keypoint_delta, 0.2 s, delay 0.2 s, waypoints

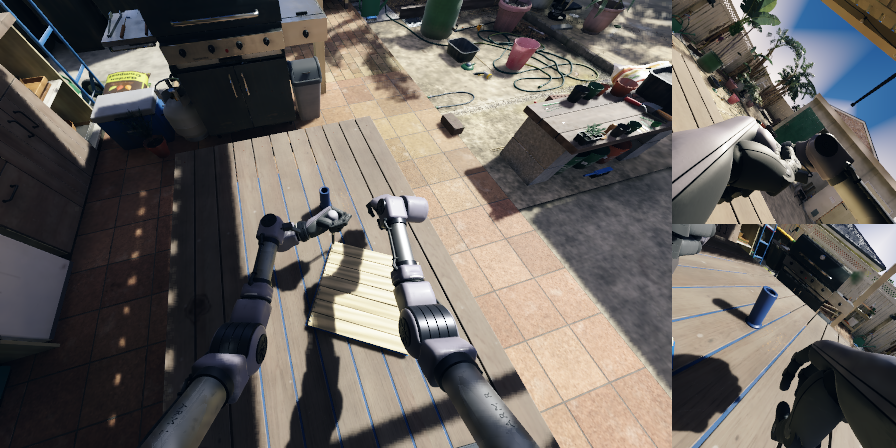R 148 753 455, -1 100 0, -45 0 89, 5, tips 15 32 108, 22 61 110, 5 44 74, -11 40 66, -27 38 59. L 47 611 347, 91 -11 -40, -39 6 -92, 0, tips 35 -63 103, 21 -37 69, 5 -36 68, -11 -32 63, -26 -33 57. Base. Head 0 60. Camera 1576, 0 87 50, 100 0 0

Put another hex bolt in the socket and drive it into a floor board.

R500504501t500501500i500500500m500500500r500500500l500500498 L500503500501501501501501501t499498499i497492487m503493490r501488492l501491492 B500500500
